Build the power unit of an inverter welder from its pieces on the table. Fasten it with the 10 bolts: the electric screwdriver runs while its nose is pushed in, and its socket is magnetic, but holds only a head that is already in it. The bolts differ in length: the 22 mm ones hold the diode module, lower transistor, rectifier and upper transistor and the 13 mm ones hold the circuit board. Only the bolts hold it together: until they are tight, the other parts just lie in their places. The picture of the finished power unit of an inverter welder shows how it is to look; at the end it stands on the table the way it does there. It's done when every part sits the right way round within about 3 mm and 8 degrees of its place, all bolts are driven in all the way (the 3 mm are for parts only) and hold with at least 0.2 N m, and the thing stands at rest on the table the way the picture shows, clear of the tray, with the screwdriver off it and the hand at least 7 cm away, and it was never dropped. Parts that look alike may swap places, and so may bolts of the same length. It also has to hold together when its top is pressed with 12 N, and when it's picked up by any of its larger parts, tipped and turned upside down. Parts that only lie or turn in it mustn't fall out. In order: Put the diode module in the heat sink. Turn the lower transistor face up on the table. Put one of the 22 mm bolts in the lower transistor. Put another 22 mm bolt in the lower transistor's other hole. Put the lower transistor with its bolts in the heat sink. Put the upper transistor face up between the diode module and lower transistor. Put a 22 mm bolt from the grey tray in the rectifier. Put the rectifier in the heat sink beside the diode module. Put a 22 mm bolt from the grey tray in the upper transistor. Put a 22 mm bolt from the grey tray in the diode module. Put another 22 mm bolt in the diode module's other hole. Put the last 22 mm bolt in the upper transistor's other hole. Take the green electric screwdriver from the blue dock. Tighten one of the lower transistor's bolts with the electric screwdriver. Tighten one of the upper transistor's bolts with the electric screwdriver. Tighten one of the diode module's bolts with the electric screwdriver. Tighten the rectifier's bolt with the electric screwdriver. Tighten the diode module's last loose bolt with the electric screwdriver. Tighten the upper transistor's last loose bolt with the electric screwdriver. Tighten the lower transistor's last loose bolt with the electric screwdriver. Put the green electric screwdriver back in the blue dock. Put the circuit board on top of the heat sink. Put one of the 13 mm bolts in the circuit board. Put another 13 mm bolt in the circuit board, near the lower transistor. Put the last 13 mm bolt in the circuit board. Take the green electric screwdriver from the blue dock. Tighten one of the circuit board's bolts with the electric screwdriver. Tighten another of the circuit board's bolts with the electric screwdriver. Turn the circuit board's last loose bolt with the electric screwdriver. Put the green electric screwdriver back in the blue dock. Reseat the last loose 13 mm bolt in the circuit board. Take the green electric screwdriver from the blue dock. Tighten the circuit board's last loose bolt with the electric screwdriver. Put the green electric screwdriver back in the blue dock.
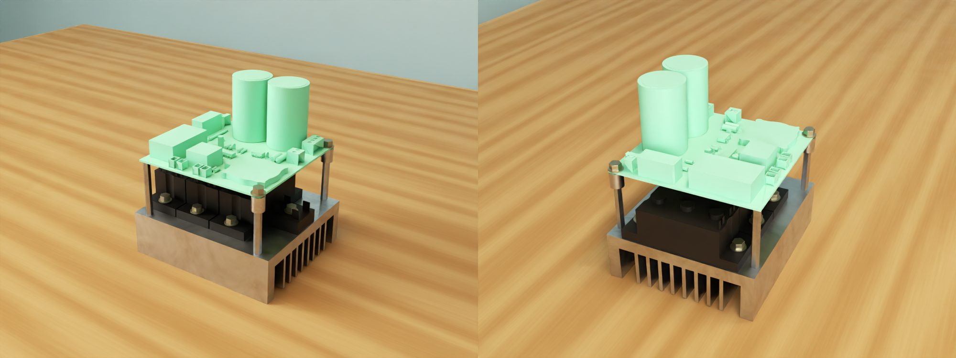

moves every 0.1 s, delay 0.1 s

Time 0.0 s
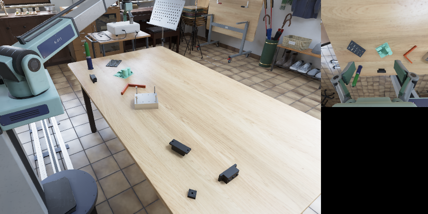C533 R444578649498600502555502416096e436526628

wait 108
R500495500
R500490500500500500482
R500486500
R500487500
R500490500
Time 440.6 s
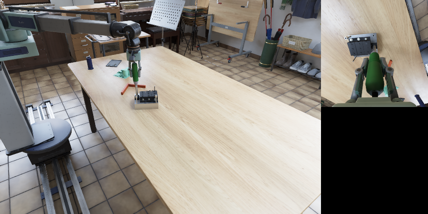C533 R470617512502600501400502495030e447560520

R501505500
R501506500
hold
hold
R501506500
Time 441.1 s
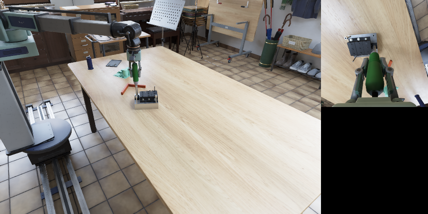C533 R470618512502600501400502495030e447560521

hold
hold
R501506499
hold
R501506499
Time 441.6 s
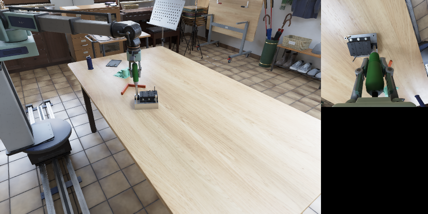C533 R470618512502600501400502495030e447560521

R501507500
hold
hold
hold
hold
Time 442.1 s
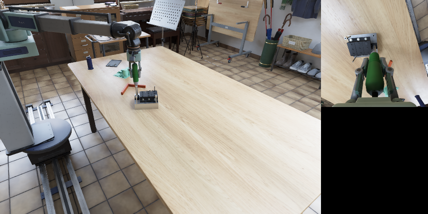C533 R470618512502600501400502495030e447561521

hold
hold
hold
hold
hold
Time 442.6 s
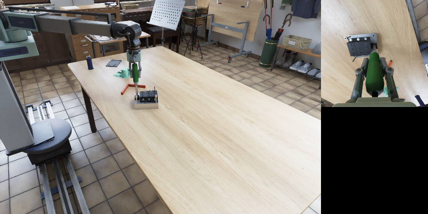C533 R470618512502600501400502495030e447561521

hold
hold
hold
hold
hold
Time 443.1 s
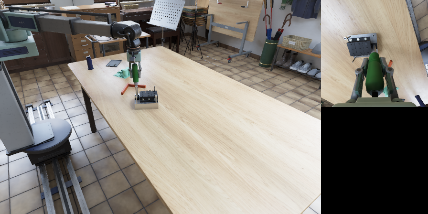C533 R470619512502600501400502495030e447561521

hold
R501505499
hold
hold
hold
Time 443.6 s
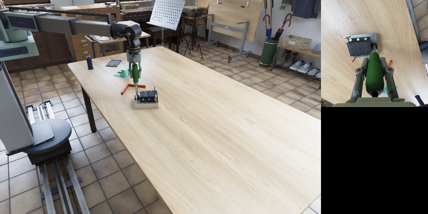C533 R470619512502600501400502495030e447561521

hold
hold
hold
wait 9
R501503500
R501495500
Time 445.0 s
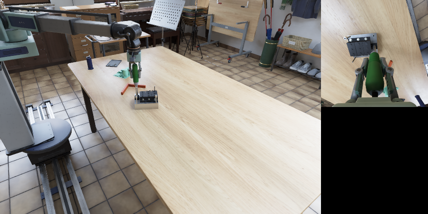C533 R470619512502600501400502495030e447561521

R501485499
R502475498
R505469495
R513476487
R523489478
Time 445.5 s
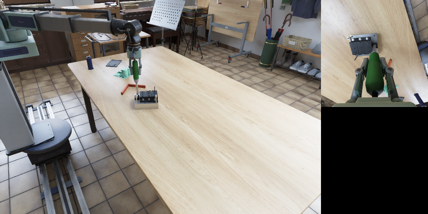C533 R470612512502600501400503495030e448555520

R527497474
R523500478500499500500
R513500487
hold
R501499498
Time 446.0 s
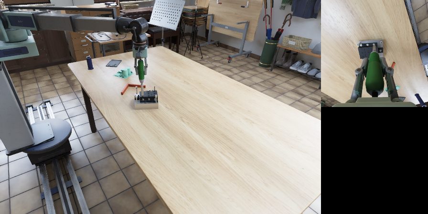C533 R479610503502600501400502494030e457553512

hold
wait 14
R500500500500501501500
R501502501
R501504501500501502500
R501505501
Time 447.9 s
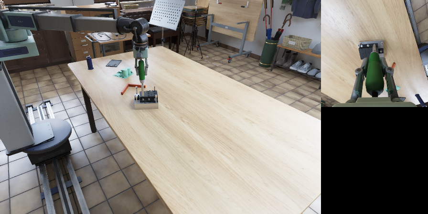C533 R479610503502600501400502495030e457553512

R500506501
R500506501
R500506500
R500506500
R499506501
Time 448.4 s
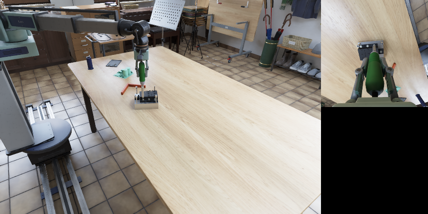C533 R480613503501600501400501495030e458556512

R499506502
R499505502
R500505501
R500504500
R500503500
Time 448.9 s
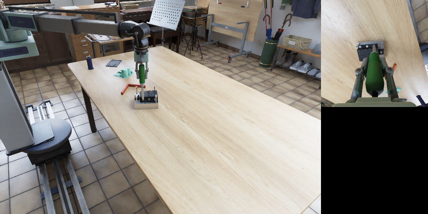C533 R480616503501600501400501495030e458558512

R500504500
R500505500
R500505500
R500505500
R499505500
